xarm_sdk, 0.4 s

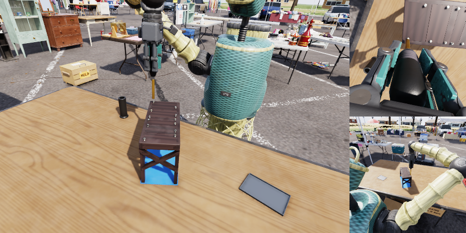R 641 -219 349, 0 -1 -100, 97 24 0, 33. Base. Camera 1244 162 564, -77 -36 -53, -45 89 5
arm.set_servo_cartesian([640.9, -218.8, 348.8, 179.9, 0.4, 103.8])
arm.set_gripper_position(251)
base.move(0.0, 0.0, 0.0)

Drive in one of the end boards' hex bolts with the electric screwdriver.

arm.set_servo_cartesian([641.6, -215.9, 339.9, 180.0, 0.4, 103.8])
arm.set_gripper_position(177)
base.move(0.0, 0.1, 0.0)
